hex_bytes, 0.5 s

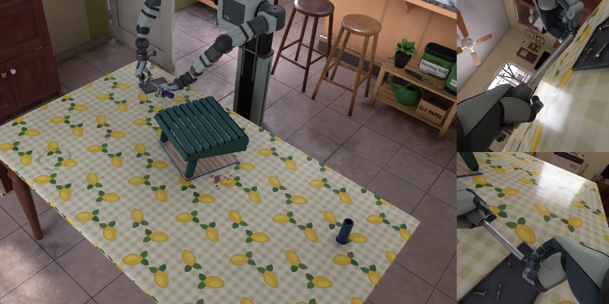R -325 1412 2003, 52 85 -9, -67 35 -66, 0, tips 15 34 90, 16 45 92, 6 38 53, -8 36 47. L -258 1422 1869, -45 80 -40, 75 58 31, 0, tips 29 -52 87, 16 -30 59, 5 -29 59, -8 -26 55. Base. Camera 1449, 5 69 73, 100 -7 0

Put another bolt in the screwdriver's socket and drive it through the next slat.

800800800800800800FFF7FC7FC80F8077FA7F0800800800800800800800800800800800800FFF8008008007FD7F37FC800800800800800800800800800
